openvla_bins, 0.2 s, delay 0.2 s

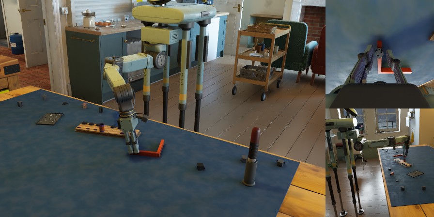R -122 165 1384, 16 93 34, 17 -36 92, 34. Base. Camera 707, 2 -93 -37

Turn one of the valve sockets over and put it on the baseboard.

126 129 128 122 143 88 73 128 128 128
